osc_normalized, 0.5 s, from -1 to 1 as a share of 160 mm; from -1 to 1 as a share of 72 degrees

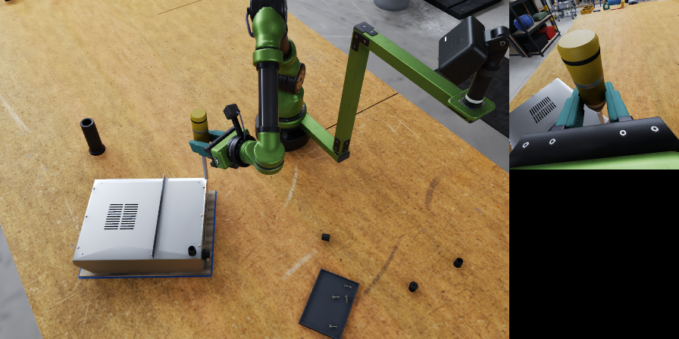R 319 106 232, 24 -88 -40, -97 -26 0, 36. Camera 634 804 997, -36 -55 -75, -83 56 -1

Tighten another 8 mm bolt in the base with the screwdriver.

[0.068, 0.018, -0.064, 0.000, 0.000, 0.000, 1.00]
